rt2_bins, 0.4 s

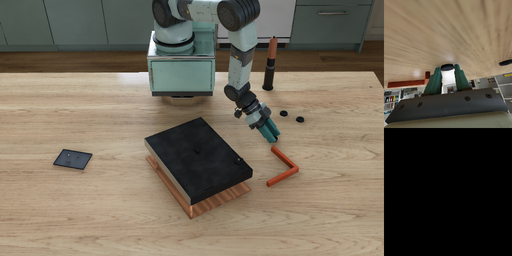R 296 339 18, 35 61 -71, -87 50 0, 32. Camera 1460 63 1033, -77 -1 -64, -1 100 -1

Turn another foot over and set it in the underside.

0 130 127 141 126 130 126 177
